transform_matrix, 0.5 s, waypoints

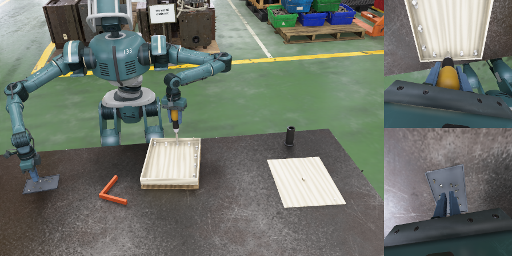R 512 -378 47, 0 -1 -100, -99 -15 0, 8. L 325 266 176, 0 0 -100, -39 -92 0, 36. Base. Camera 1708 281 1035, -84 4 -55, 7 100 -4
right matrix: 0.147 -0.989 0.003 0.512 -0.989 -0.147 -0.006 -0.378 0.006 -0.002 -1.000 0.047; gripper: 0.008
left matrix: 0.919 -0.394 0.003 0.325 -0.394 -0.919 -0.001 0.266 0.003 0.000 -1.000 0.176; gripper: 0.036
base: 0.000 0.000 0.000

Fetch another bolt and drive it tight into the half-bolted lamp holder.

right matrix: 0.146 -0.989 0.003 0.512 -0.989 -0.146 -0.003 -0.378 0.004 -0.003 -1.000 0.047; gripper: 0.009
left matrix: 0.925 -0.379 0.000 0.324 -0.379 -0.925 0.004 0.266 -0.002 -0.004 -1.000 0.181; gripper: 0.000
